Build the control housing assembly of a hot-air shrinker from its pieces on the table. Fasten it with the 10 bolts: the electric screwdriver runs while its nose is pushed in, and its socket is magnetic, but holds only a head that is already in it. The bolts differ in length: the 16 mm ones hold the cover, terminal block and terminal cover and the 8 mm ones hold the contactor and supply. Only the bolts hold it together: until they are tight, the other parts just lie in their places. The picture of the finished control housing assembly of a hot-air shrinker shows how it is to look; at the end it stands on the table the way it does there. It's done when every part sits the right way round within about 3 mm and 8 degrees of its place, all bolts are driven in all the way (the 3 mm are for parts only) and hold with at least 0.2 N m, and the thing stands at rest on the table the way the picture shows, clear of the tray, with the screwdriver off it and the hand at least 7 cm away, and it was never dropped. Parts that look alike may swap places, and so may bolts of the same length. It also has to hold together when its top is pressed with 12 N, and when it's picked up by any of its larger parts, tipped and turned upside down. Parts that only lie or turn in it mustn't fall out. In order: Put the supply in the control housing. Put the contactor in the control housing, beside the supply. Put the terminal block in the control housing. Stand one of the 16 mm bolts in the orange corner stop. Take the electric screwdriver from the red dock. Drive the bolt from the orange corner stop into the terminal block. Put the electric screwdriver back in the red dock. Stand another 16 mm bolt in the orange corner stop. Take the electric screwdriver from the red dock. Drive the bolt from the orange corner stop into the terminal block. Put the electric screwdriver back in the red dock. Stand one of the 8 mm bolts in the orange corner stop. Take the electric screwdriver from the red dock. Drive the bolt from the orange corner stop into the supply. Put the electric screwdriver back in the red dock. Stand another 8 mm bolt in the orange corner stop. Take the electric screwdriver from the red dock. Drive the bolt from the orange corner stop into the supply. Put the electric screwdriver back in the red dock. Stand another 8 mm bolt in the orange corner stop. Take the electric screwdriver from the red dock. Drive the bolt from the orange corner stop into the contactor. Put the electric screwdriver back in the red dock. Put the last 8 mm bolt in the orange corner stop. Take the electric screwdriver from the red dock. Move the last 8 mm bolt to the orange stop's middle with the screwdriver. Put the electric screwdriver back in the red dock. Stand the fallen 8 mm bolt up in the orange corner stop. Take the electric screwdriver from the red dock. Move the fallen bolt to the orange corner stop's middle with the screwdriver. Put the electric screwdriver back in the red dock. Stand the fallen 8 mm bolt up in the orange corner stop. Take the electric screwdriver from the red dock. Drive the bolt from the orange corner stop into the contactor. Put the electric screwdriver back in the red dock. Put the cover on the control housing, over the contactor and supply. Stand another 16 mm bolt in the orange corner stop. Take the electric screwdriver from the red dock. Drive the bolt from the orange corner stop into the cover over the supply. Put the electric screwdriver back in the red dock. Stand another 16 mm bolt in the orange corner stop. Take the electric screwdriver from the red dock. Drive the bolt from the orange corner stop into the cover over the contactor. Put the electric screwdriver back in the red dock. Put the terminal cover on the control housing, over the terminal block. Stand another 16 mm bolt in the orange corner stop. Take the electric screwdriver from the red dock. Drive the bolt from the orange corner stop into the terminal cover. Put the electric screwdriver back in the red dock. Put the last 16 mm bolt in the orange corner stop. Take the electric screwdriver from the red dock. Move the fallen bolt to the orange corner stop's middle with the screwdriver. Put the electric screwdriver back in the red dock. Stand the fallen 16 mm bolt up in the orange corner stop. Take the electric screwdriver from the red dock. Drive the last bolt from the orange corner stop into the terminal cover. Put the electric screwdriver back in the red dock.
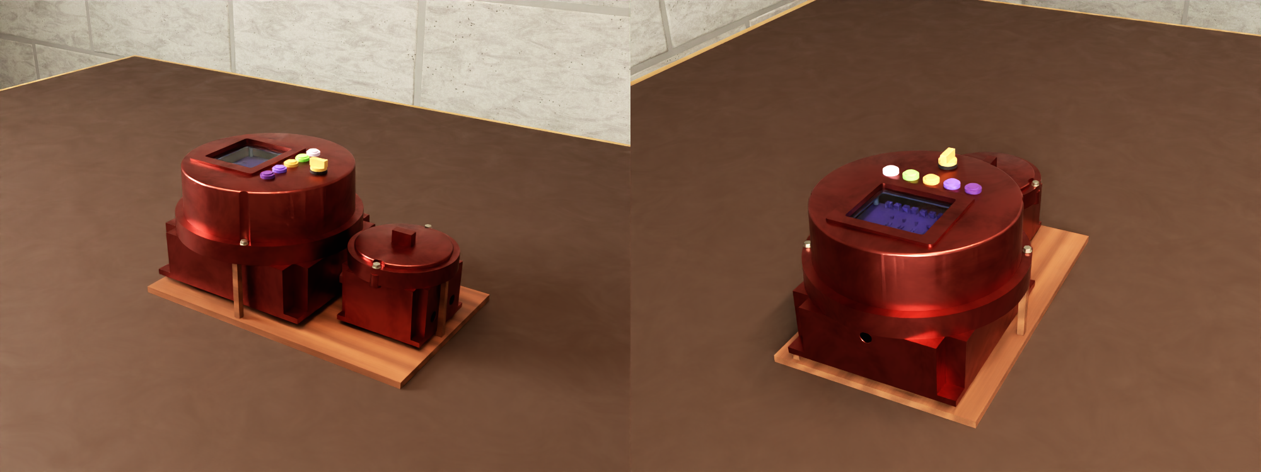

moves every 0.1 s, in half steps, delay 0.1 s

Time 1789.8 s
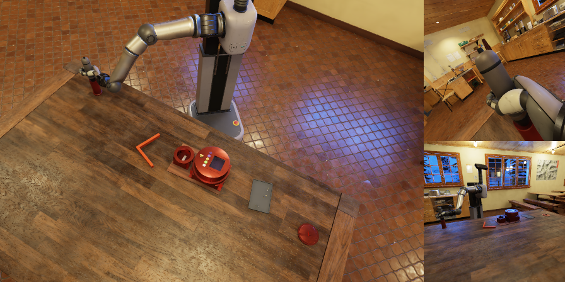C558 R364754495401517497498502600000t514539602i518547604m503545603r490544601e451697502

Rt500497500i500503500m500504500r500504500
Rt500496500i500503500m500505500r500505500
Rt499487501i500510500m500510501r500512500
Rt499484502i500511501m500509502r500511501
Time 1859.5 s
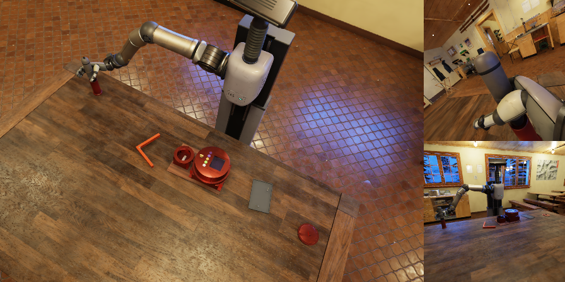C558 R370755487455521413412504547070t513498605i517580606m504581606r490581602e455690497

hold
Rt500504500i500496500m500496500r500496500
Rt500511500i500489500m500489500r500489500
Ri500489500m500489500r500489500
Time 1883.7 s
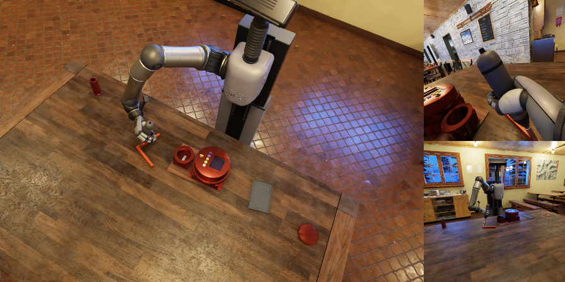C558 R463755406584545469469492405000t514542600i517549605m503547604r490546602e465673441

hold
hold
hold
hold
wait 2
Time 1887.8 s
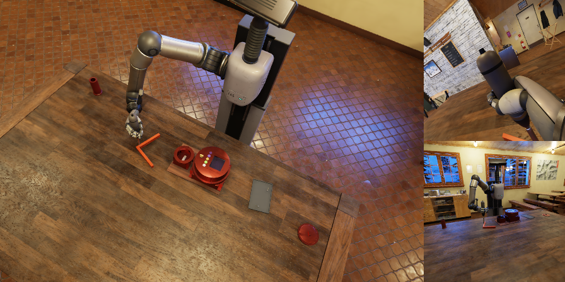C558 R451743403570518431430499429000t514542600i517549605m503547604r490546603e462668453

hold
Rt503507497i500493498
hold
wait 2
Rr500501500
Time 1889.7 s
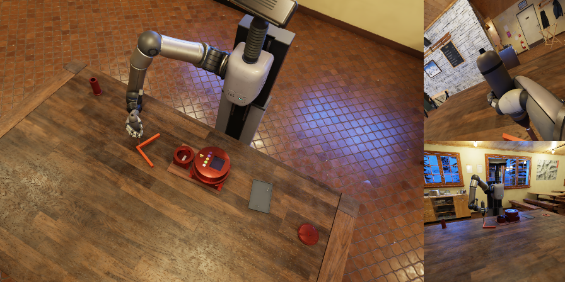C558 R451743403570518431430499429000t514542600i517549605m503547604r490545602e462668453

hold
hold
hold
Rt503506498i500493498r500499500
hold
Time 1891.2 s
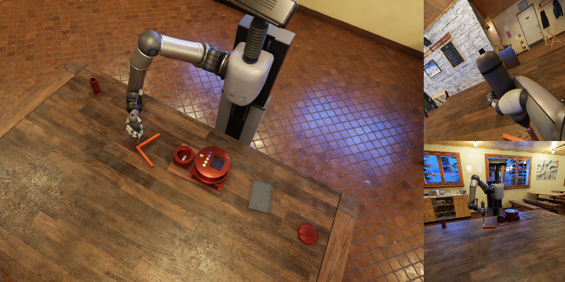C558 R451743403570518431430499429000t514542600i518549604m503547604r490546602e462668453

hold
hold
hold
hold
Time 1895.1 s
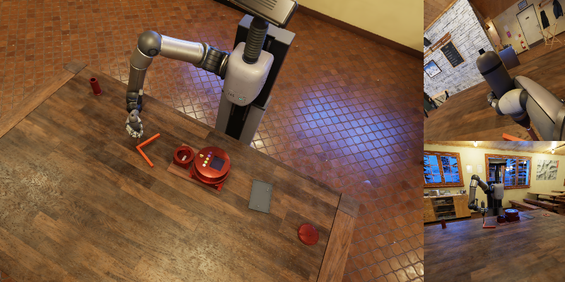C558 R451743403570518431430499429000t514542600i517549605m503547604r490545601e462668453

hold
hold
hold
hold
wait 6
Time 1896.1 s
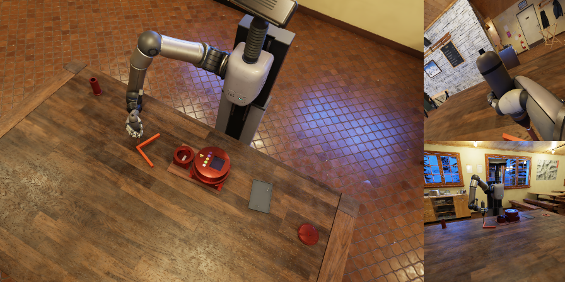C558 R451743403570518431430499429000t514542600i517549605m503547604r490545601e462668453

hold
hold
hold
hold
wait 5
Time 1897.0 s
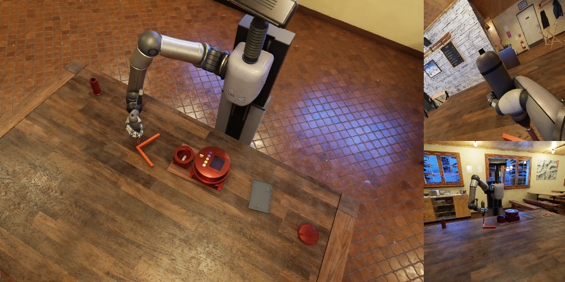C558 R451743403570518431430499429000t514542600i517549605m503547604r490545601e462668453

hold
hold
hold
hold
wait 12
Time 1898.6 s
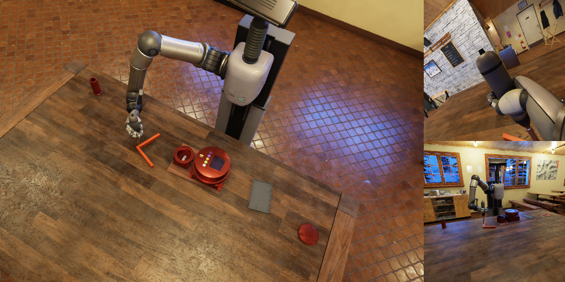C558 R451743403570518431430499429000t514542600i517549605m503547604r490545601e462668453

hold
hold
hold
hold
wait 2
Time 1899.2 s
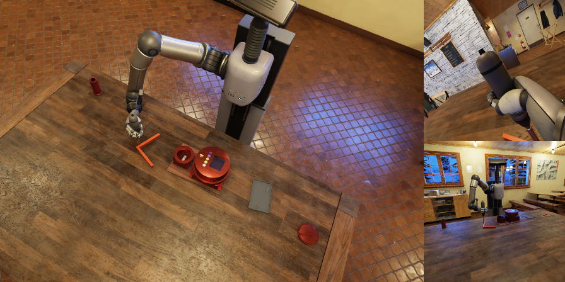C558 R451743403570518431430499429000t514542600i517549605m503547604r490545601e462668453

hold
R508492497500498500500
R515480493502496499500
R527464486502490499500e521472485
R539448476504486500500
R555434468504480500500
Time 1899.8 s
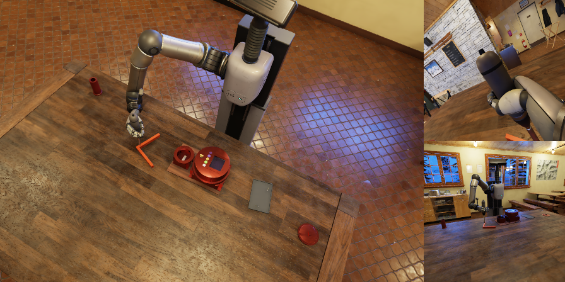C558 R453740402572518433432500427000t514542600i517549605m503547604r490545601e463666452

R568422462506474499500
R581418457505468497500e565440479
R589424450507466496500
R595432444507464496500
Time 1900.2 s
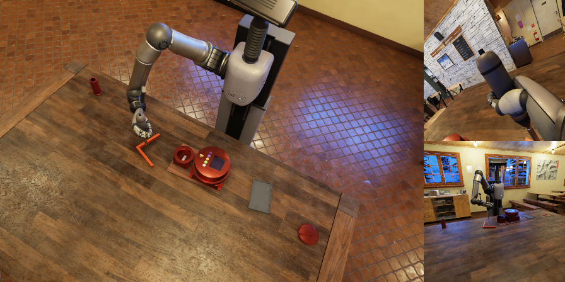C558 R464728395581518445443503418000t514542600i517549605m503547604r490545601e473655448

R598442442508462495500e562466471
R601450442507460496500
R601458439508460495500e554486462
R603464438507460496500
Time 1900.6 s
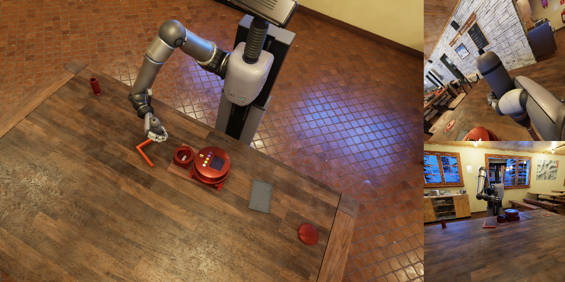C558 R481717385592517466464509407000t514542600i517549605m503547604r490545601e484649443

R606470439508460495500
R607474438507458496500e547508454
R609480437508458495500
R613488435507458496500
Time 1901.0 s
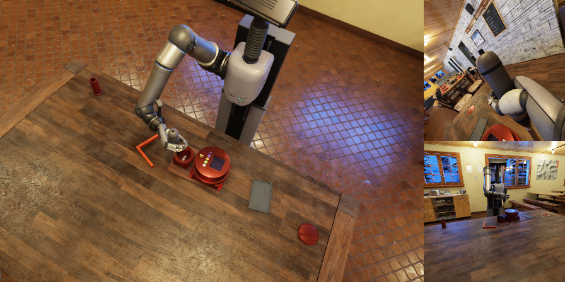C558 R499712374599514491489514402000t514542600i517549605m503547604r490545601e492648436

R614498437508460495500e541534441
R612512438507460496500
R607530438507462496500t502506498i500493498r500502501
R597544444507466496500e531574432
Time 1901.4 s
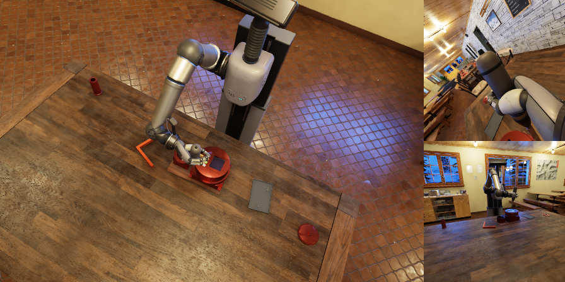C558 R519711363598510518516519403000t514542600i517549605m503547604r490545601e499654425

R581552457505472497500
R560556475503480498500
R538558493502488499500
R518556506
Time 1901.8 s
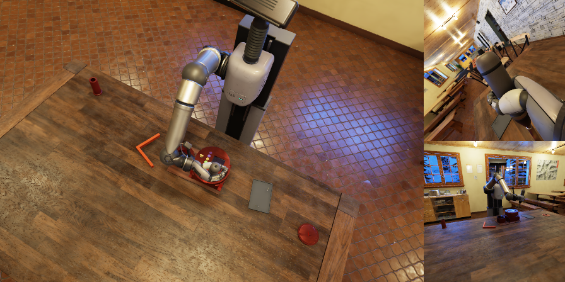C558 R534720355593506537535522409000t514542600i517549605m503547604r490547602e503667414

R505548508
R500534507r500498499
R499518506
Rr500500501
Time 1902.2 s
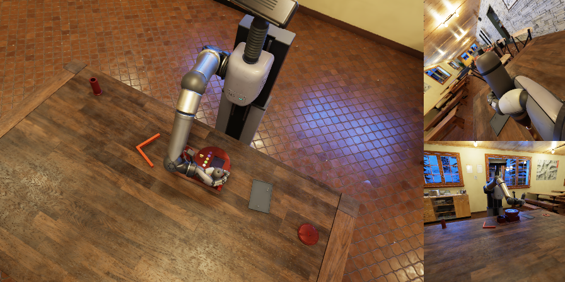C558 R536729355592505539537522410000t514542600i517549605m503547604r490547602e502674411

Ri500492497r500502501
hold
Rr500499500
Rr500499500
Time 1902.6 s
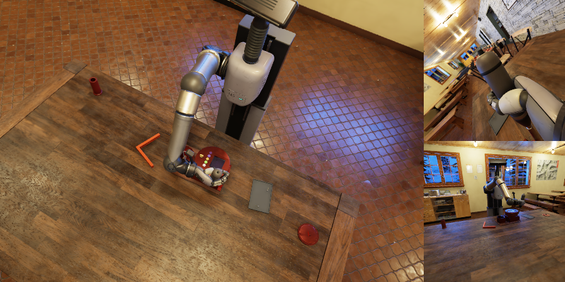C558 R535730356592506539537522410000t514542600i518549605m503547604r490548602e502674411

hold
hold
Rt503507497
hold
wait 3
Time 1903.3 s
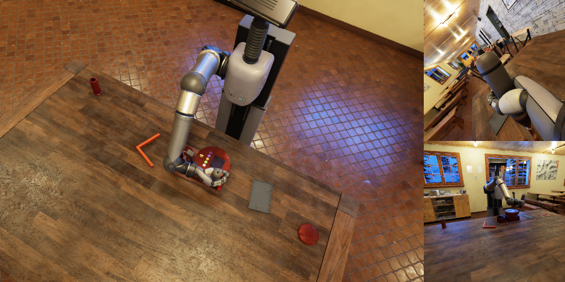C558 R535730356592506539537522410000t514542600i518549605m503547604r490547602e502674411

hold
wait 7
Ri499492497
hold
hold
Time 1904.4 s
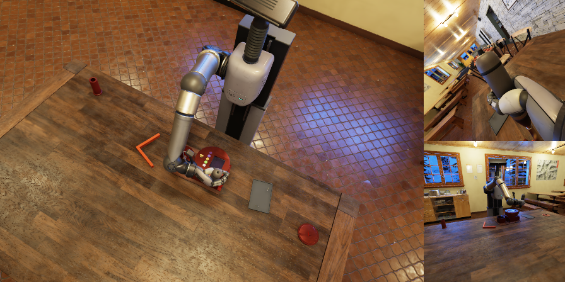C558 R535730356592506539537522410000t514542600i518549605m503547604r490547602e502674411

Rr500500501
hold
hold
hold
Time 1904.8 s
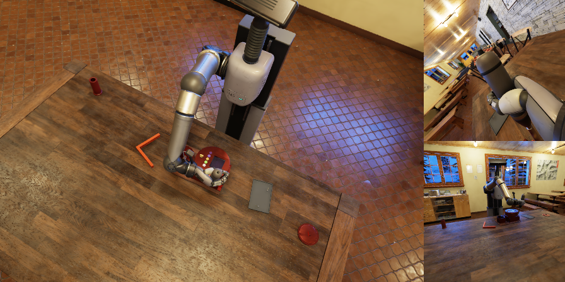C558 R535730356592506539537522410000t514542600i517549604m503547604r490547603e502674411

hold
hold
hold
hold
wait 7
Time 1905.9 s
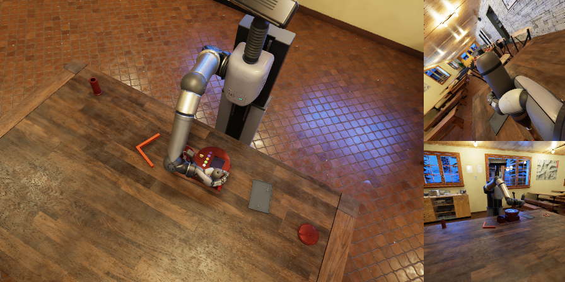C558 R535730356592506539537522410000t514542600i517549604m503547604r490547603e502674411

hold
hold
Rr500501500
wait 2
R504502502501500497500r500499500
R504504502502500496500r500498499
hold
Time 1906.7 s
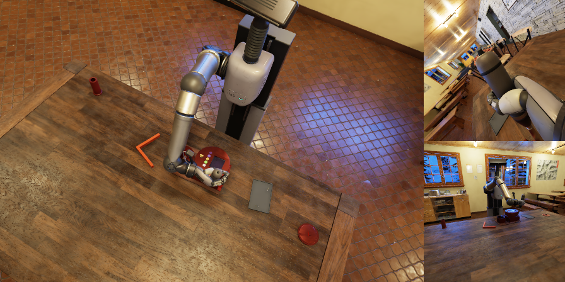C558 R535731356592505539537522410000t514542600i517549604m503547604r489548604e502674411

hold
hold
Rr500501501
hold
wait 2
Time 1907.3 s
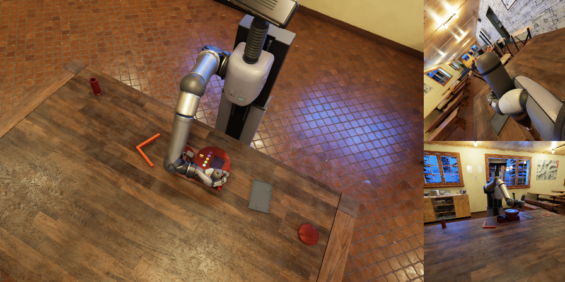C558 R536731356592503539538523410000t514542600i517549604m503547604r489548604e502675411

hold
hold
hold
hold
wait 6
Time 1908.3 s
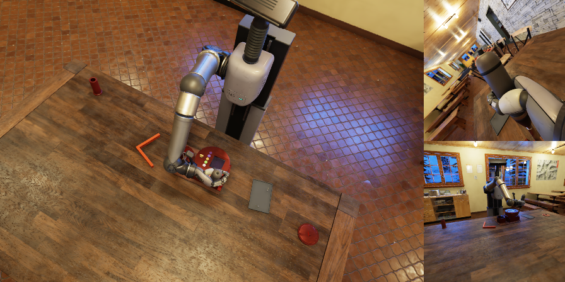C558 R536731356592503539538523410000t514542600i517549604m503547604r489548604e502675411

hold
R504500502
hold
R504502502
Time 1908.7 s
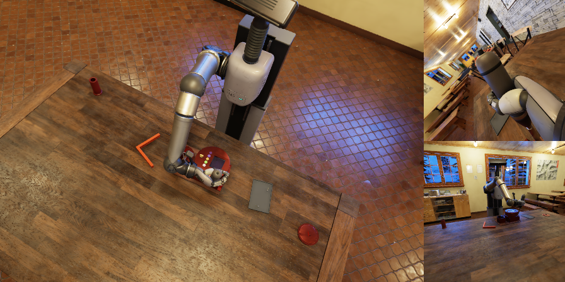C558 R536731356592503539538523410000t514542600i517549604m503547604r489548604e502675411

R502502503
R502502503
R502502503
Re506502499
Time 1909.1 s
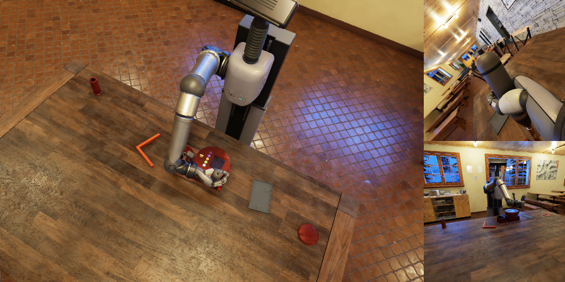C558 R536732356592503539538523410000t514542600i517549604m503547604r489548604e502676411

hold
hold
hold
hold
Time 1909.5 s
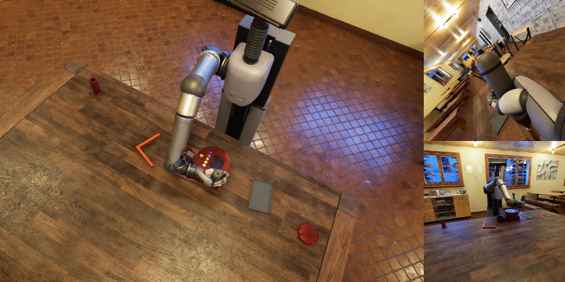C558 R536732356592503539537523410000t514542600i517549604m503547604r489548604e502676410

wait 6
R500496504497502499500
R501494509493502500500
R500494514488500500500
R502494518486500500500
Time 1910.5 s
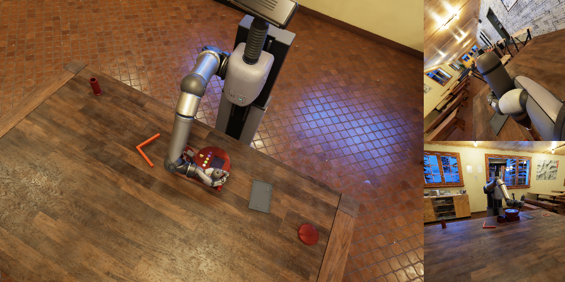C558 R536732357592504539537521409000t514542600i517549604m503547604r489548604e502676411

R501496521486500500500
R502496522484500501500
R503496524484500501500
R503496524484500501500
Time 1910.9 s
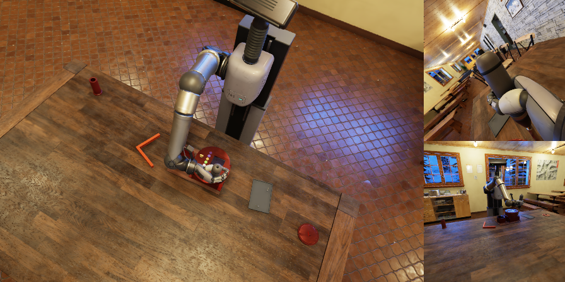C558 R536732360592507538537512408000t514542600i517549604m503547604r489548604e501674412

R502498522485500502500
R503498520487500501500
R501498513
hold
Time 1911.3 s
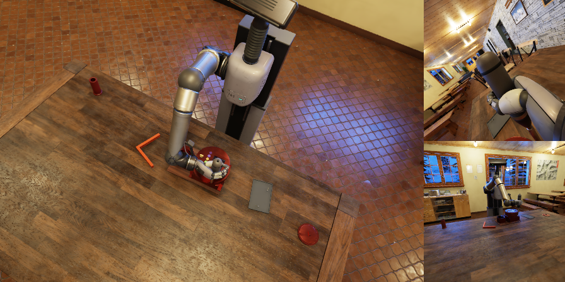C558 R536732364592510537537504407000t514542600i517549604m503547604r489548604e500672413

hold
R503498501499498503500
hold
hold
R501498502498500501500
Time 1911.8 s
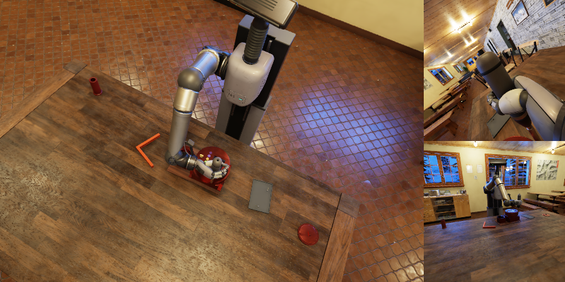C558 R536732364592511538537504407000t514542600i517549604m503547604r489548604e500671413

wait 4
Rt503515492i500487495m500497499r500499499
R504502502t504522486i499483492m500495498
R504504502t505522485i499482491r500498499
R503508501i496482491m500496498r500496499
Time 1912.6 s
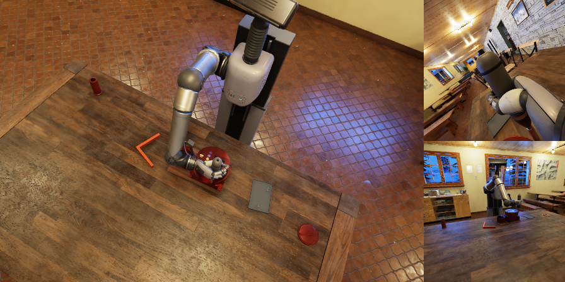C558 R536733364592511537537504407000t514544599i520548604m503545603r489547603e500672413

R503508501t504517489r500495499
R501508502t505515490
R501508502r500501500
Rt506516490r500503501
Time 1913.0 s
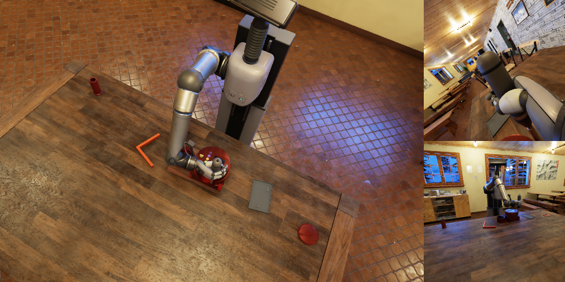C558 R536734364592511537537504407000t513548597i519544602m503543602r489544602e499673413

Rr500502501
Rt507515490r501498499
R503504501r501496499
hold
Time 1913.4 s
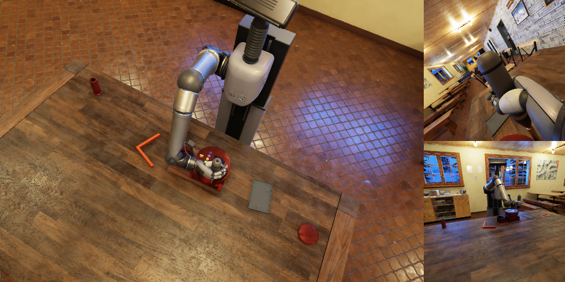C558 R536734364592512537537504407000t513548597i519544602m503543602r489546603e499673413

R502506499r500499500
Rr499501500
hold
R501504502
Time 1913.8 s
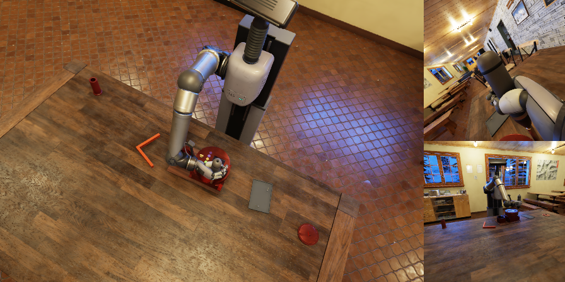C558 R536735364592512537537503407000t513548596i519544602m503543602r490544603e499673413

Rr501498499
Ri498485492
R500506500t508515491
Rr500498499
